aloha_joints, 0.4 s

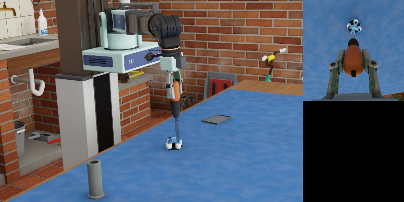R joints 40 93 121 119 5 -96 -39, 588 -422 973, 0 11 -99, 0 99 11, 37. Torso joints 677. Base. Camera 1467 -1854 1379, -55 80 -25, 83 55 -4
[0.693, 1.616, 0.121, 0.119, 0.086, -1.681, -0.686, 0.39, 0.677, 0.000, 0.000, 0.000]

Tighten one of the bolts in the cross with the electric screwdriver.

[0.662, 1.620, 0.115, 0.113, 0.035, -1.657, -0.690, 0.21, 0.677, 0.000, 0.000, 0.000]
